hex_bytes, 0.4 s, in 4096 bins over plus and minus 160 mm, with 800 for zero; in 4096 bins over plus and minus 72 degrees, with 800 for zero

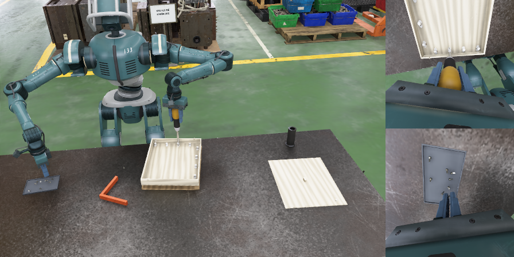R -711 988 1179, 0 100 -1, -54 0 84, 5. L -116 860 1396, 0 100 0, -94 0 35, 36. Base. Camera 1035, -2 55 84, 100 4 0

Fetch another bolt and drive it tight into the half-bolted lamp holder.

800800800800800800EE780A80674C800800800FF9800800800
